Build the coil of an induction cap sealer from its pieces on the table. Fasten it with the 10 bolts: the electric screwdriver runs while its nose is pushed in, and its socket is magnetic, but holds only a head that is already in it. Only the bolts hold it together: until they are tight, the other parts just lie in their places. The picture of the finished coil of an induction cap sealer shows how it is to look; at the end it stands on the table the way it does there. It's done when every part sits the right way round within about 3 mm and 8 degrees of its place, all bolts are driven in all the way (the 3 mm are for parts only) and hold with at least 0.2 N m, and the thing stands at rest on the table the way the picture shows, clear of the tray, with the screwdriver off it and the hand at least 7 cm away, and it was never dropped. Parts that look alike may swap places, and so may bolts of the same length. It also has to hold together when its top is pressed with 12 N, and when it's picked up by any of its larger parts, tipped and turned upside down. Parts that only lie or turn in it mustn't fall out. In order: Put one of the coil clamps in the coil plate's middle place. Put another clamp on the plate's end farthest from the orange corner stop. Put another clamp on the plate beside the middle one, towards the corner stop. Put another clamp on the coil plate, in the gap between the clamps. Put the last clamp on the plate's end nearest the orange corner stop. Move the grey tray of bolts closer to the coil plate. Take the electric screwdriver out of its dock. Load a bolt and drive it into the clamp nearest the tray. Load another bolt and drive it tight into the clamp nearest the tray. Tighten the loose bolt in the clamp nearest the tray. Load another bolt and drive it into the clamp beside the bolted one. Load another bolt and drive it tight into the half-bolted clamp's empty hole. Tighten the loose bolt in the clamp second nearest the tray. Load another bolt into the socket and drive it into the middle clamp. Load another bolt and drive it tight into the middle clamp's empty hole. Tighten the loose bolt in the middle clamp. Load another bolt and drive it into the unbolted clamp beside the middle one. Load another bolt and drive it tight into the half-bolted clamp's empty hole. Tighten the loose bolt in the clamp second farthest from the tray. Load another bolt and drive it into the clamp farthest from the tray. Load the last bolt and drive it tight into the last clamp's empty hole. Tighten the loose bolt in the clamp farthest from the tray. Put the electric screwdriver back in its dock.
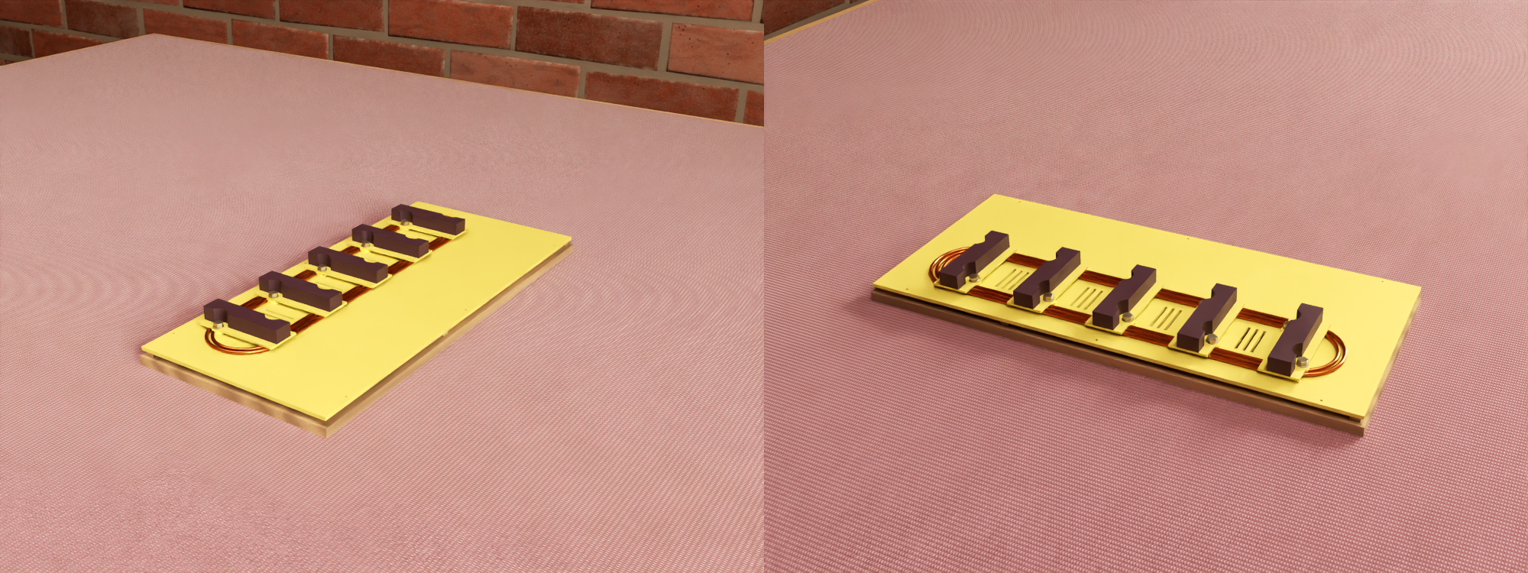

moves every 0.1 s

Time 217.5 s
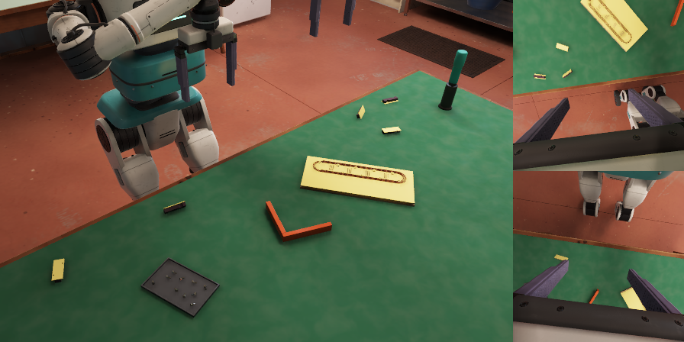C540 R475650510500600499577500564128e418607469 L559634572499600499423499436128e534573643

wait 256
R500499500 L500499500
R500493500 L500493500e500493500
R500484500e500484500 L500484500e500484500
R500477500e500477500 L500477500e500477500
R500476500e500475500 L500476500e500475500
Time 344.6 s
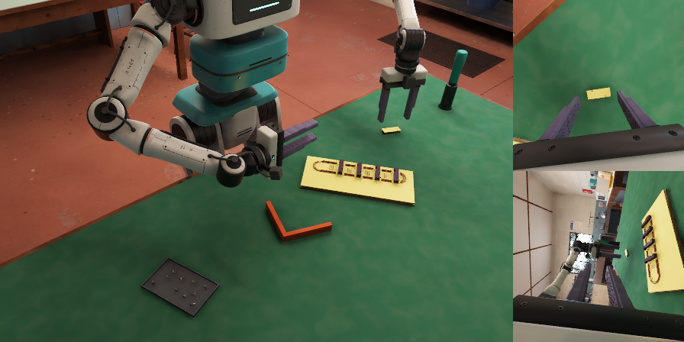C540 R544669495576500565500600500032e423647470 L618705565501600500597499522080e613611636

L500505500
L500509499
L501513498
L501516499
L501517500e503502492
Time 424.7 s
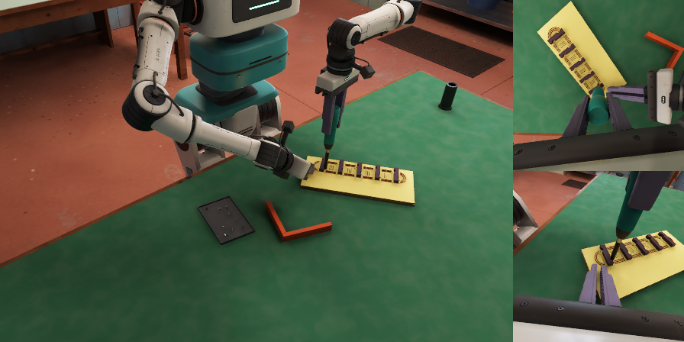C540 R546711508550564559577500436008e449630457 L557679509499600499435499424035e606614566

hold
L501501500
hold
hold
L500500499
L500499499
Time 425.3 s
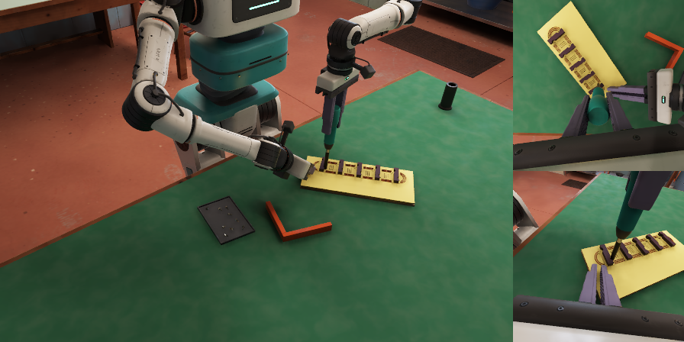C540 R546711508550564559577500436008e449630457 L557679509499600499435499424035e607614566

L500497499
L501495500
L501492499
L501491499
L500492499
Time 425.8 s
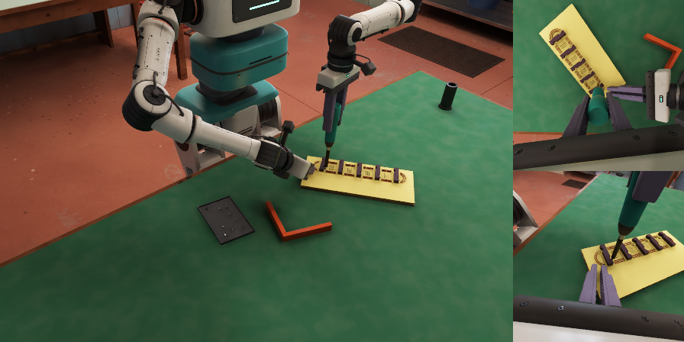C540 R546711508550564559577500436008e449630457 L557676509499600499435499424035e607613566

L500492500
L500493500
L500495500
hold
hold
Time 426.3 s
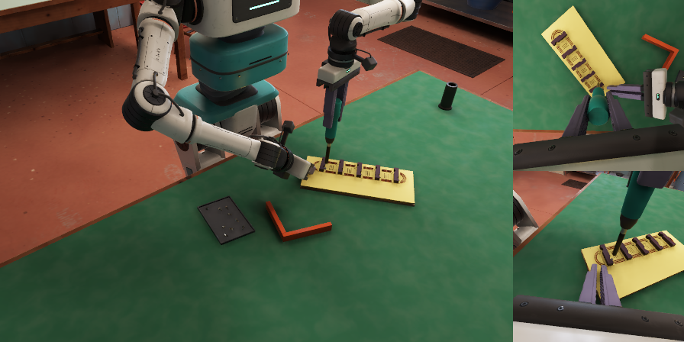C540 R546711508550564559577500436008e449630457 L557673509499600499435499424035e607611566

hold
hold
hold
hold
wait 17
L500496500
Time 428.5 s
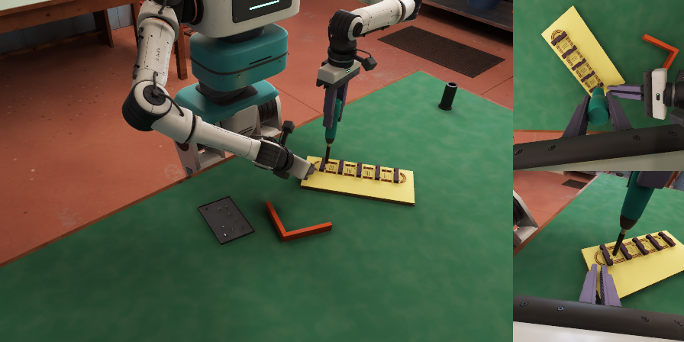C540 R546711508550564559577500436008e449630457 L557673509499600499435499424035e607611566

R498504500 L500493500
R497501498498500502500 L501489500
R495497496497500504500 L501487500
R492490492493500507500 L501487500
R489484487488501510500 L500489499
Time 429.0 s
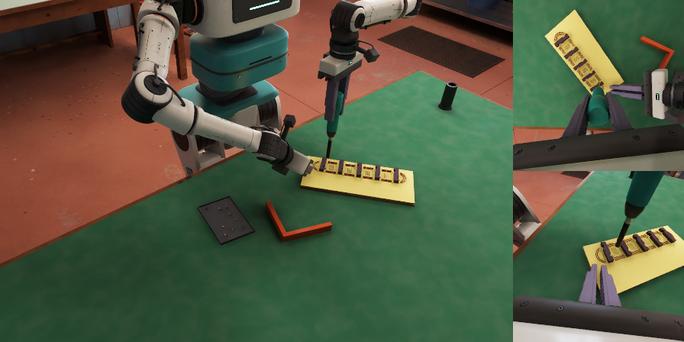C540 R543708505545572553576500435008e450624455 L558667509499600499435499424035e607609566

R485484482485505514500 L500493500
R481487479484510516500 L500498500
R483491480487516514500e519447502 L499500498499500502500
R486495484491521511500e506473503 L497501495498500505500
R487498488494525510500e495497500 L495501490497500508500
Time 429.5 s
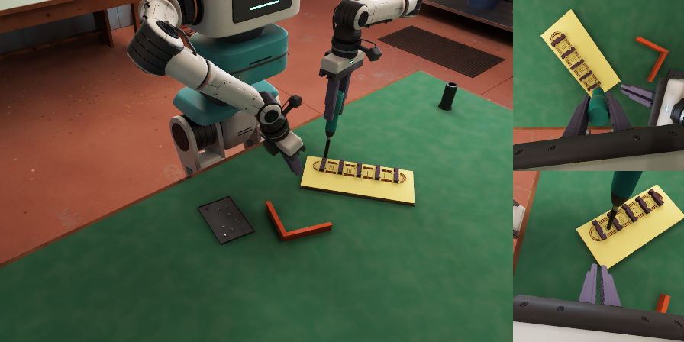C540 R536703496535590526560500420008e458596454 L557667508496600498435496424035e607609567

R488500489496530509500e486516497 L493502484495500514500
R489501487497534508500 L490502477493500521500
R488502487498536508500 L488505473491500526500
R487501488499536508500 L488504471490500528500
R485501488500536508500 L489502472490499527500
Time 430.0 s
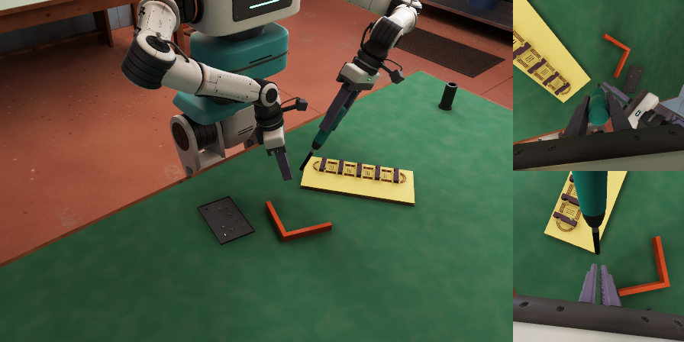C540 R528703488526597499495500400008e454603453 L551669494452586483446456428035e609621574

R484502489501536509500 L490501475491499523500
R485502489502535508500e507503500 L493500481493500517500
R486501490503535508500 L495500487495500512500
R485500491505535507500 L497499494
R485501493506535506500 L499499498499499502500
